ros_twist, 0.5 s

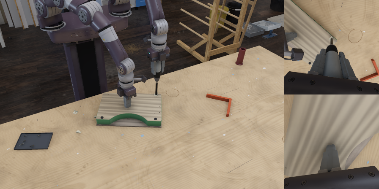R 502 21 56, 0 0 -100, 99 11 0, 0. L 493 191 202, -1 0 -100, 0 100 0, 32. Base. Camera 1415 -361 899, -70 35 -62, 46 89 -1

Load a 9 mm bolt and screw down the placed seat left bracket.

right_twist: {linear: {x: 0.000, y: 0.000, z: 0.000}, angular: {x: 0.00, y: 0.00, z: 0.00}}
right_gripper: {position: 0.000}
left_twist: {linear: {x: 0.001, y: 0.001, z: 0.007}, angular: {x: 0.00, y: 0.00, z: 0.00}}
left_gripper: {position: 0.022}
cmd_vel: {linear: {x: 0.000, y: 0.000}, angular: {z: 0.000}}
